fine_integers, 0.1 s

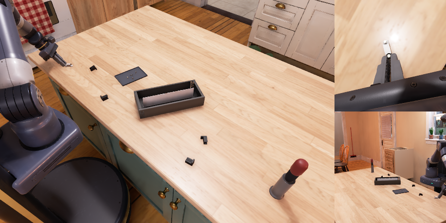R 442 343 19, 27 -41 -87, -83 -56 0, 6. Base. Camera -132 -682 748, 58 35 -74, 53 -85 0
44166,34331,1942,24958,-13349,6551,626,0,0,0

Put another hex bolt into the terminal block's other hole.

44089,34303,1774,24947,-13359,6556,601,5,11,-1
